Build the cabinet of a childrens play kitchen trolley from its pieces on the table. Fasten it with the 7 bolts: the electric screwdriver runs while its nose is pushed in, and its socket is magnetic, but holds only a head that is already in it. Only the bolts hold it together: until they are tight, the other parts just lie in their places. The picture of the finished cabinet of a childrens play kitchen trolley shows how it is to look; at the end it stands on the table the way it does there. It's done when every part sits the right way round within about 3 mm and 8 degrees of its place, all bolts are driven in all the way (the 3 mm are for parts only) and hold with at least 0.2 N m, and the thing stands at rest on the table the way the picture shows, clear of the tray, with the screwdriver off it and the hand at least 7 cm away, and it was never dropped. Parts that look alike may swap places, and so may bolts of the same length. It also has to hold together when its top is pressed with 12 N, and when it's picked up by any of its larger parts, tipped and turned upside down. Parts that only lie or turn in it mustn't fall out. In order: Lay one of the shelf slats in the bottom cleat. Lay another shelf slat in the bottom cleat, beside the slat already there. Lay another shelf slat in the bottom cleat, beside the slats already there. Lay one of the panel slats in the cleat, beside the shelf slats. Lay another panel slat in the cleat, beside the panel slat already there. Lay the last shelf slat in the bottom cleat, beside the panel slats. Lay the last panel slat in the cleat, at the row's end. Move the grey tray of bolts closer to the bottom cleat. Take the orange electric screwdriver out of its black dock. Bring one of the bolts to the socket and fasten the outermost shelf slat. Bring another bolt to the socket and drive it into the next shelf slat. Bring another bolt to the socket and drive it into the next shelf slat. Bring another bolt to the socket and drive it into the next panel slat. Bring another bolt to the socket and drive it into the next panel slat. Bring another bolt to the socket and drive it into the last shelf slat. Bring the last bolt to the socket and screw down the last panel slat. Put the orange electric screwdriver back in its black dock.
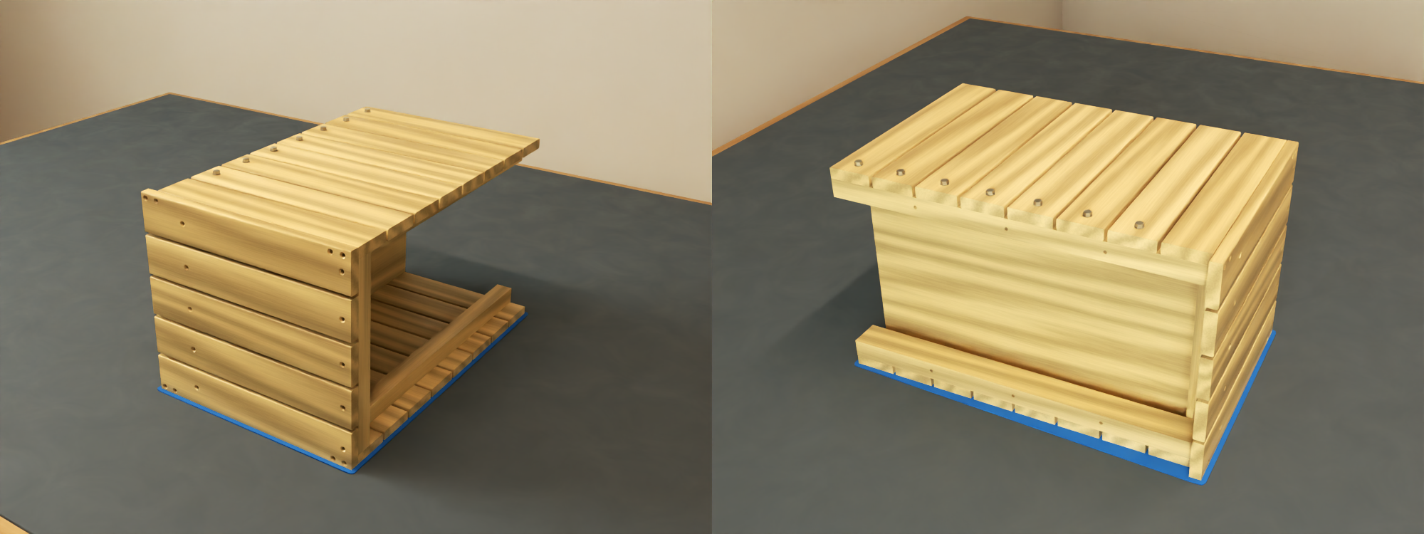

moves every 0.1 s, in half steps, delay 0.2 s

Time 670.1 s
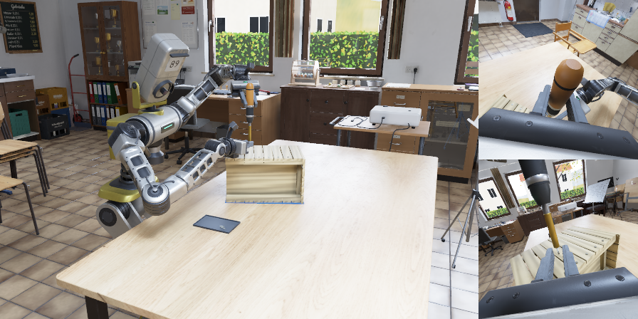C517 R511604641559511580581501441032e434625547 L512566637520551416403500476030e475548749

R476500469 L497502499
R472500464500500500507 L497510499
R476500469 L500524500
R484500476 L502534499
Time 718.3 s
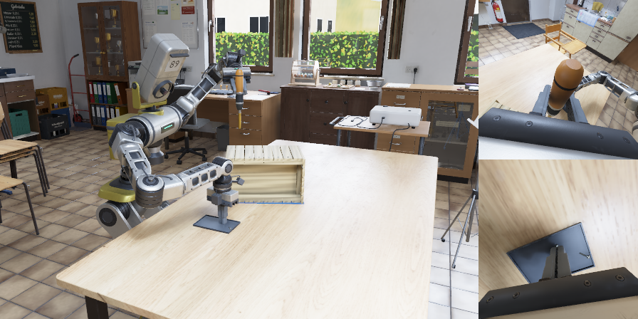C517 R485666587500600501581500441002e431615540 L501553636514551415401500484030e473545749

R510438539531496485500
R515430552541494479500
R519424561550494473500
R520418565555494471500
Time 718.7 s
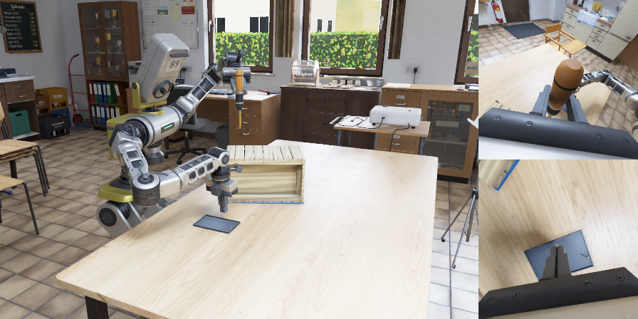C517 R487655594509598518583503444002e429613538 L501553636514551415401500484030e473545749

R517414569557494470500
R517412569556494468500
R517412569554494467500e477512497
R517412567554494467500
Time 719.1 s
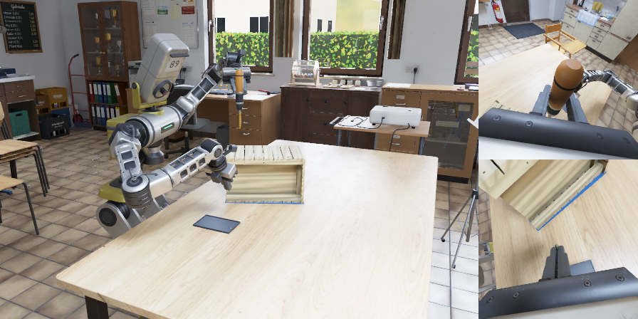C517 R491637608527579555586506449002e423614535 L501553636514551415401500484030e473545749

R516410565555496466500
R515414563554496469500
R514420559549496471500
R515434557541498474500
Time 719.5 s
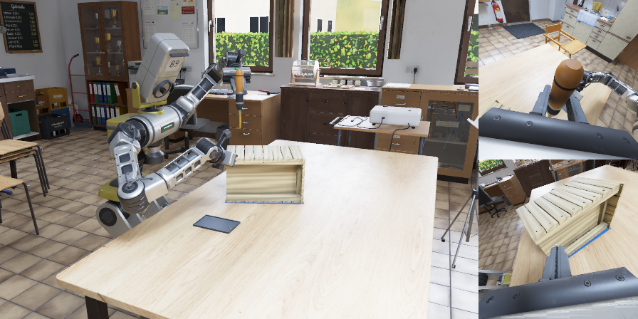C517 R494617622540543581589504454002e419618536 L501553636514551415401500484030e473545749

R518454553531500481500
R519472551519500488500
R519490546
R515500537
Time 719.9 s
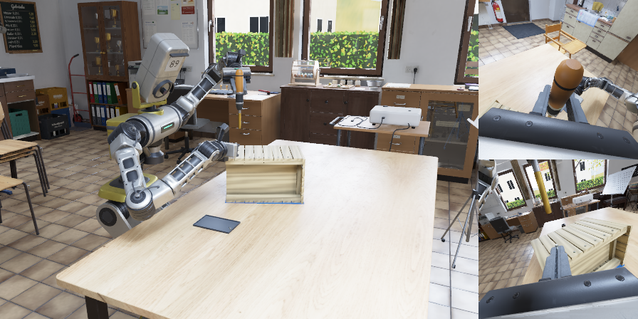C517 R498604634543513589590501456002e423627542 L501553636514551415401500484030e473545749

R510502524
R505502513
hold
hold
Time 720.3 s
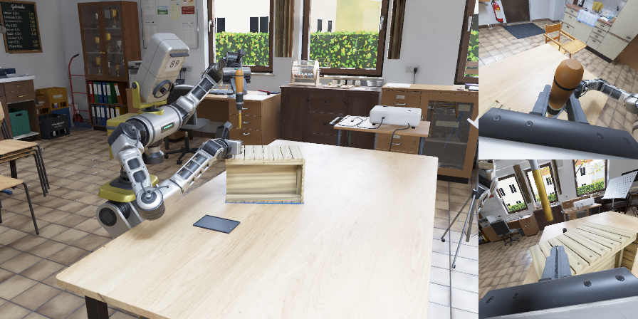C517 R501604641543511589590501456002e430629547 L501553636514551415401500484030e473545749

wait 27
L500504500
L499514503
L500528504
L499538503
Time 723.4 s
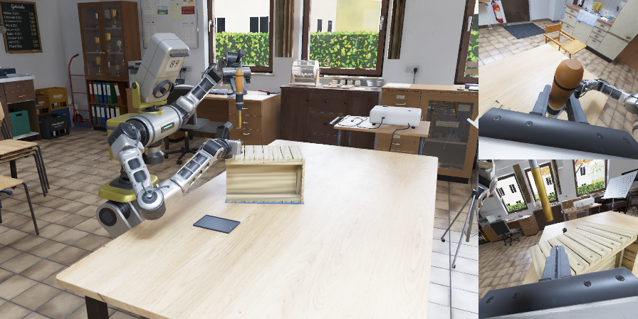C517 R501604641543511589590501456002e430629547 L501553636514551415401500484030e473545749

L500540500
L500528500
R500500500 L501516502
hold
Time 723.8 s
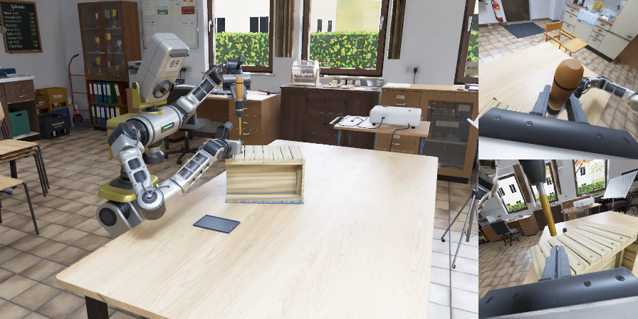C517 R501604641543511589590501456002e430629547 L501561637514551415401500484030e474548751

hold
hold
hold
hold
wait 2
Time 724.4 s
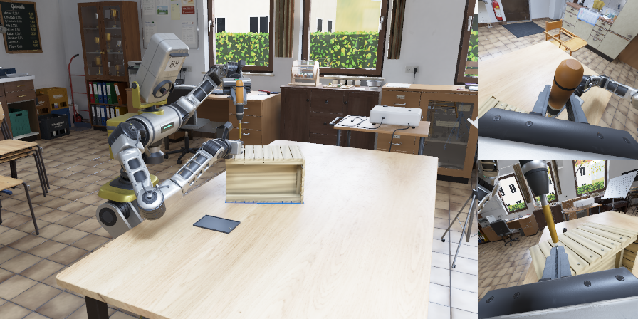C517 R501604641543511589590501456002e430629547 L502563637514551415401500484030e474548751

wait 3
L498500501
L497502499
L499504498
L499506498
L500508500
L500508500
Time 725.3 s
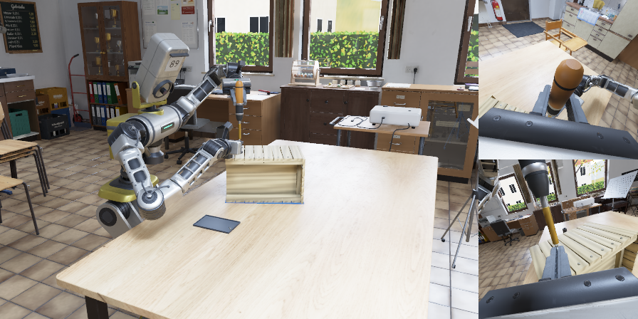C517 R501604641543511589590501456002e430629547 L501564636514551415401500484030e474548751

R500498500
R500496500502500499500 L500506500
L500506500
L501508502
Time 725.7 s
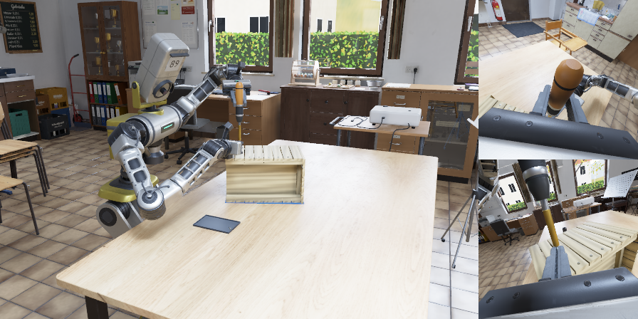C517 R501604641543512589590501456002e430629547 L501565636514550415401500484030e474549751

L501508502
L500510500
L500510500
L498510501
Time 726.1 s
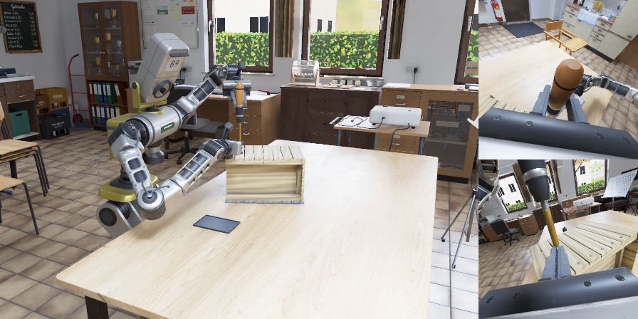C517 R501605641543512589590501456002e430629547 L501566637514550415401500484030e474549752

L498512501
L500510500
L499506498
L499502498
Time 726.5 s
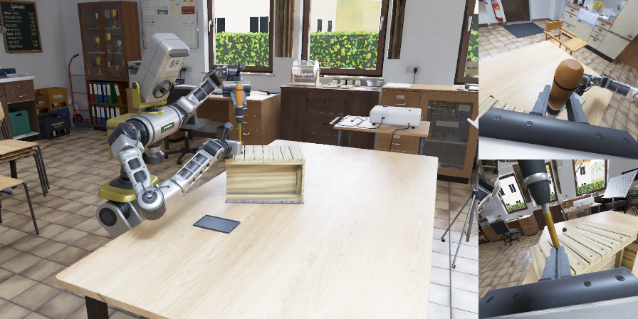C517 R501604641543512589590501456002e430629547 L501566637514550415401500484030e474550752

L499500498
L499498498
hold
hold
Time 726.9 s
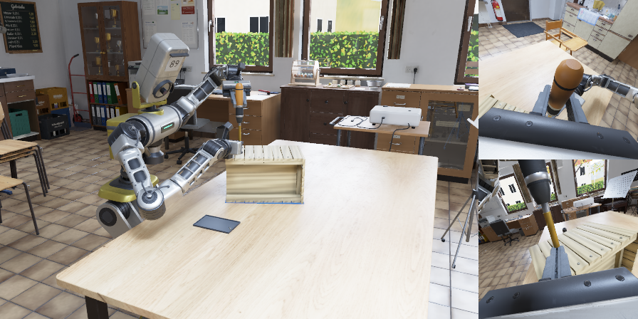C517 R501604641544511589590501456001e430629547 L501566636514551415401500484030e474549752

hold
hold
hold
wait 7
R500498500502500499514
